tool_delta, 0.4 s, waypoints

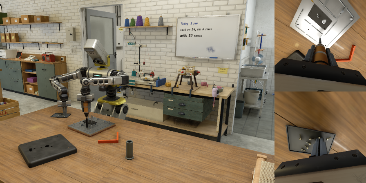R -635 651 1842, 0 100 0, 95 0 30, 3. L -361 502 1494, 0 100 0, 98 0 -20, 36. Base. Camera 666, 0 24 97, 100 0 0

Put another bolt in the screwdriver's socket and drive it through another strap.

R501499500500500500497 L501498499500501500464 B500500500
